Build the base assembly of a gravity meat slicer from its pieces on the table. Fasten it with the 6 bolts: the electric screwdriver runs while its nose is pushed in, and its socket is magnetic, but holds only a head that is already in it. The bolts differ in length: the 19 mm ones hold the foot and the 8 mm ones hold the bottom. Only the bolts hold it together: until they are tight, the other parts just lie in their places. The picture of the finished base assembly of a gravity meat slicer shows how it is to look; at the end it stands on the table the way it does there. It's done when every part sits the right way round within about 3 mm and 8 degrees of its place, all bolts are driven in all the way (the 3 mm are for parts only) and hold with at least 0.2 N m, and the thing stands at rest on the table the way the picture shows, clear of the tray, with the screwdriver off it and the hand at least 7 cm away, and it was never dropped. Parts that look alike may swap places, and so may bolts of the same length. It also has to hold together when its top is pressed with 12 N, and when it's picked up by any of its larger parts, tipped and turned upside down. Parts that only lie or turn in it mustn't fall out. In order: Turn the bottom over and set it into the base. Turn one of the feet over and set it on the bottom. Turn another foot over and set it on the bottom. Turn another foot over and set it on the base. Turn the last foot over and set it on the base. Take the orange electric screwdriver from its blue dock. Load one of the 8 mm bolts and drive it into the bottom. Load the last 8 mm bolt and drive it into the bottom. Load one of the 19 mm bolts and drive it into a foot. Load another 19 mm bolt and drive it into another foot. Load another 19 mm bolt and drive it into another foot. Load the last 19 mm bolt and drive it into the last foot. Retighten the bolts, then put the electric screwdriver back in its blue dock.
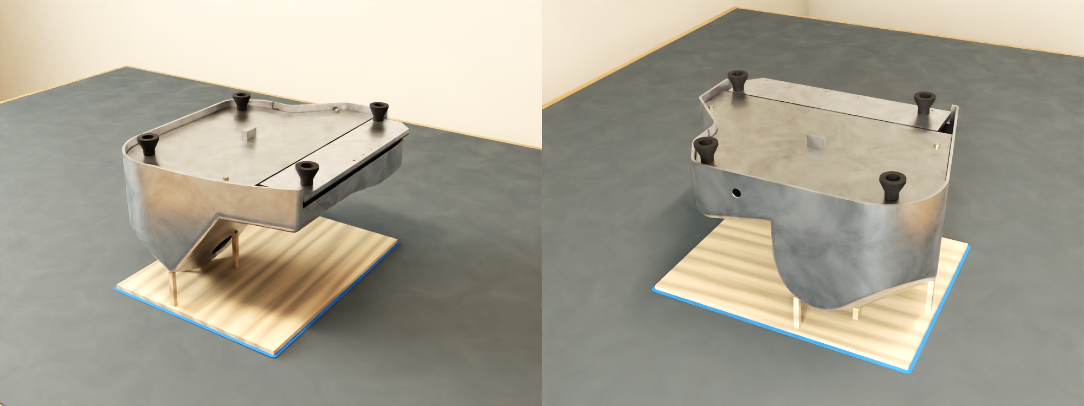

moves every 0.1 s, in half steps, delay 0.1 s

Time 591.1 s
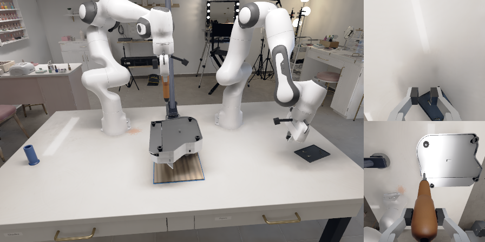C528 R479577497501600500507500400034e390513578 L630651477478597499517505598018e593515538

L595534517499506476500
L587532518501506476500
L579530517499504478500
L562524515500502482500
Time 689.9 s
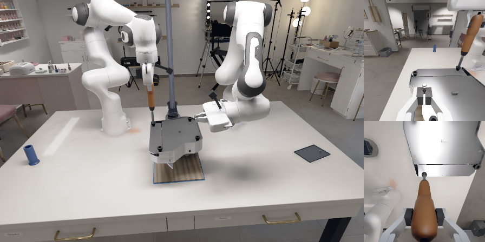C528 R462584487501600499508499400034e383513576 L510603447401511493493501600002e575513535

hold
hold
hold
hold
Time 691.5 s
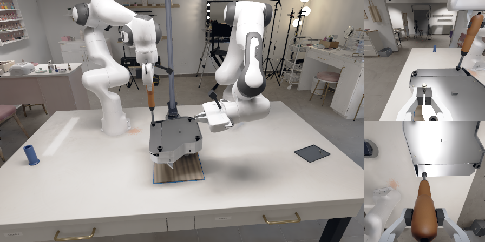C528 R462584487501600499508499400034e383513576 L510603447401511493493501600002e575513535

hold
hold
hold
hold
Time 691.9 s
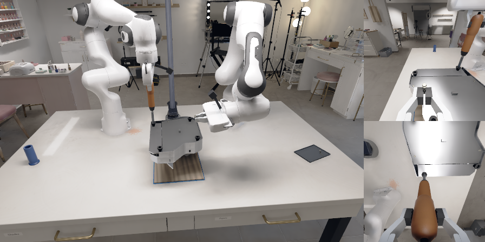C528 R462584487501600499508499400034e383513576 L510603447401511493493501600002e575513535

hold
hold
hold
hold
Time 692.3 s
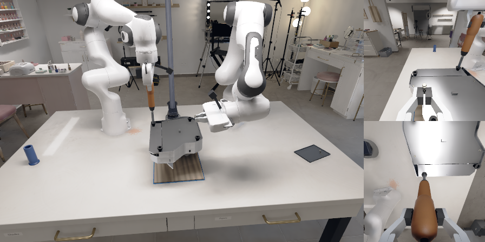C528 R462584487501600499508499400034e383513576 L510603447401511493493501600002e575513535

hold
hold
hold
hold
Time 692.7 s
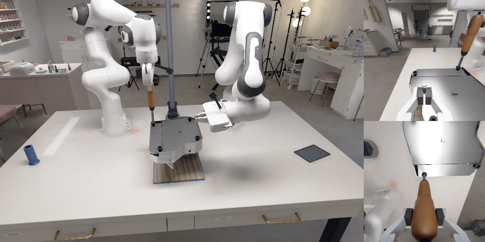C528 R462584487501600499508499400034e383513576 L510603447401511493493501600002e575513535

hold
hold
hold
hold
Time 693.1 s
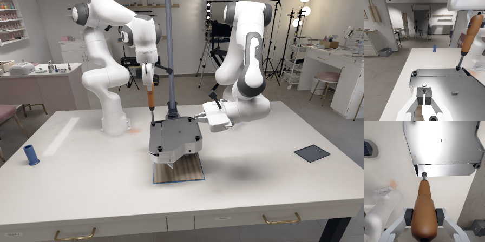C528 R462584487501600499508499400034e383513576 L510603447401511493493501600002e575513535

hold
hold
hold
hold
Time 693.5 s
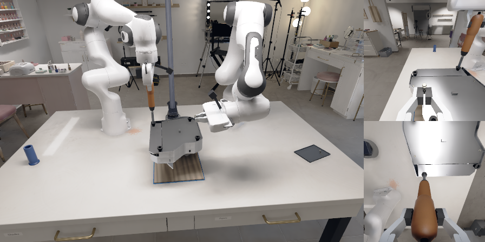C528 R462584487501600499508499400034e383513576 L510603447401511493493501600002e575513535

hold
hold
hold
hold
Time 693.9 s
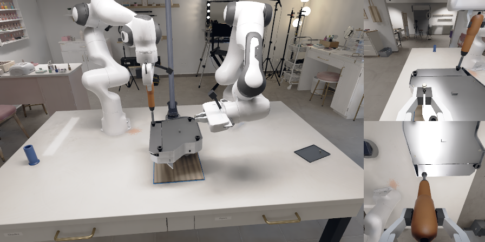C528 R462584487501600499508499400034e383513576 L510603447401511493493501600002e575513535

hold
hold
hold
hold
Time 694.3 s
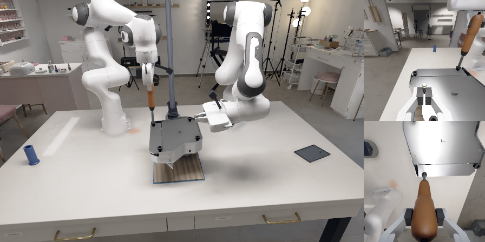C528 R462584487501600499508499400034e383513576 L510603447401511493493501600002e575513535

hold
hold
hold
hold
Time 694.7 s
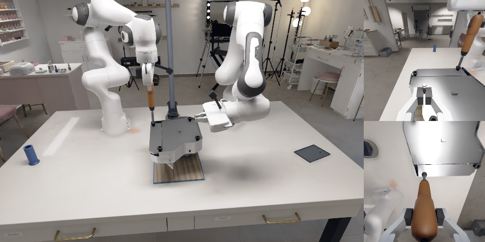C528 R462584487501600499508499400034e383513576 L510603447401511493493501600002e575513535

hold
hold
hold
hold
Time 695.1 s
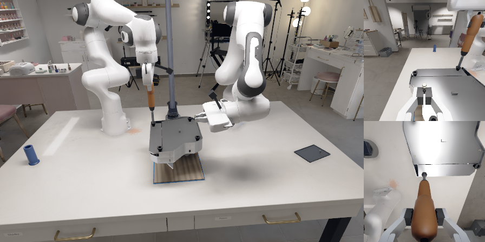C528 R462584487501600499508499400034e383513576 L510603447401511493493501600002e575513535

hold
hold
hold
hold
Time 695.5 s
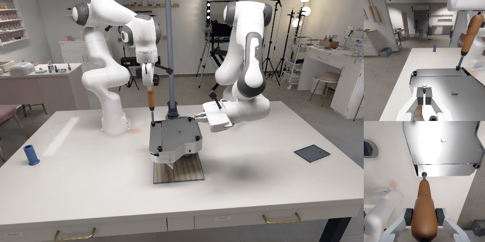C528 R462584487501600499508499400034e383513576 L510603447401511493493501600002e575513535

hold
hold
hold
hold
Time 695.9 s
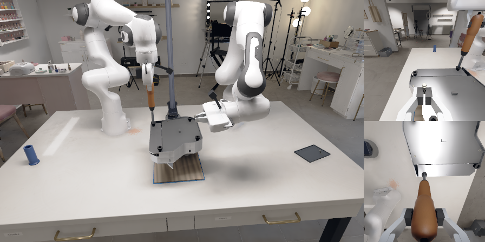C528 R462584487501600499508499400034e383513576 L510603447401511493493501600002e575513535

hold
hold
hold
R500502500 L496500500500500502490
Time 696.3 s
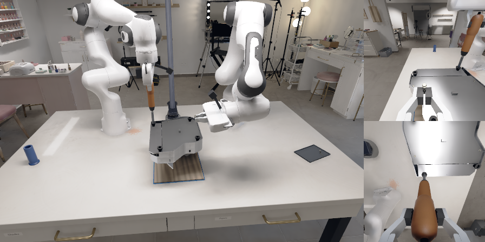C528 R462584487501600499508499400034e383513576 L510603447401511493493501600002e575513535

R500492502 L488500499
R498480502 L474500501
R498470500e503502508 L456498499
R502460498 L443498499
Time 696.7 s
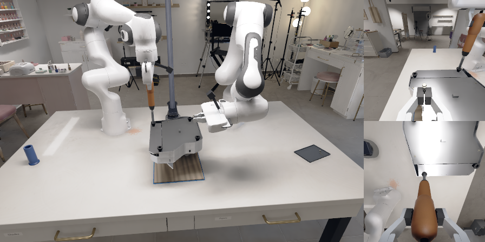C528 R462581487501600499508499400034e383514578 L506603447401510493493501600002e575513534

R504462498 L443500499
R507464493500498500500 L451500498
R510464487500494500500 L464500498
R515464478500490500500 L478500501
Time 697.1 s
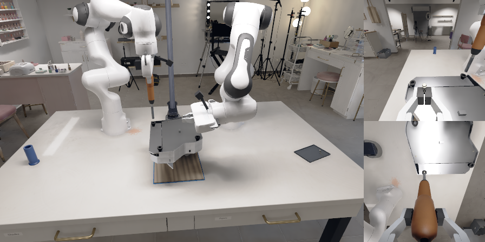C528 R463574486501600500509499400034e384513576 L495603447401510493493501600001e574515531

R528462462500482500500 L490500501
R540460445500474500500
R550458433500470500500
R556454431500468500500
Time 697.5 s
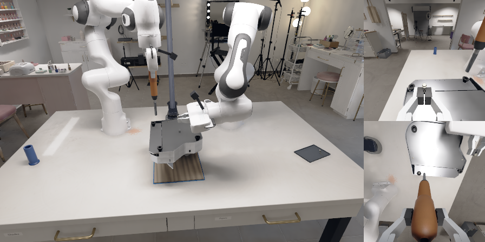C528 R468566479501600500522500402034e388511568 L493603447401510493493501600001e573515531

R560454428500468500500
R560454426500468498500
R558456427500466498500
R554458431498468498500
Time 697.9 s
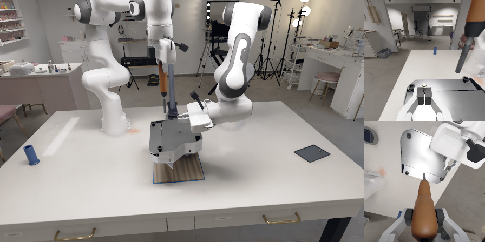C528 R482555461501600501548500412034e401509545 L493603447401510493493501600001e573515531

R547462438498472500500
R538468447500476500500
R527478460500482500500
R519486476500490498500
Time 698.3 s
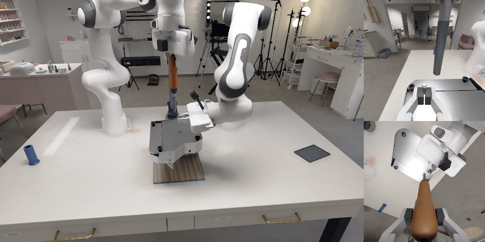C528 R492548449500600501565500424034e409512532 L493603447401510493493501600001e573515531

R509492489498496498500
R502496498
hold
R500498500
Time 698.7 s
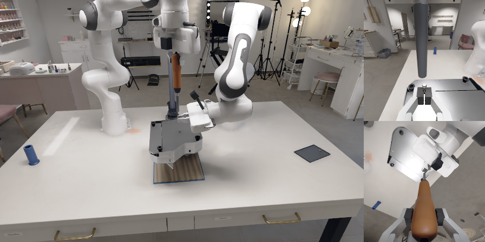C528 R493547447501600500567499426034e410512531 L493603447401510493493501600001e573515531

hold
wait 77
R498502502
R497512504
R497518504
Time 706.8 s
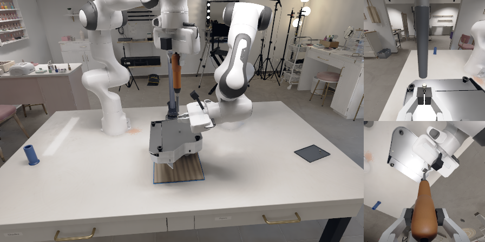C528 R493548447501600500567499426034e410512532 L493603447401510493493501600001e573515531

R498518502
R500512500 L500498500
R500508500
R500504500
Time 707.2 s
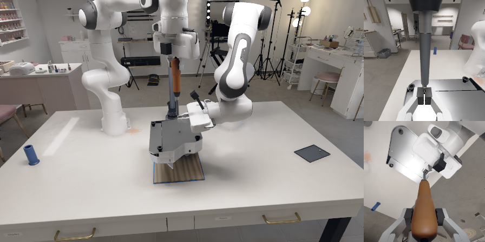C528 R493552447501600500567499426034e409512532 L493602447401510493493501600001e573514531

R500502500
hold
R500502500
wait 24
R502502500
hold
R504502498
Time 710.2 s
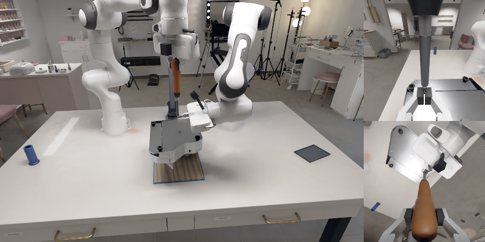C528 R493552447501600500567499426034e409512532 L493603447401510493493501600001e573515531

R504502498
hold
hold
R500502500500502500500
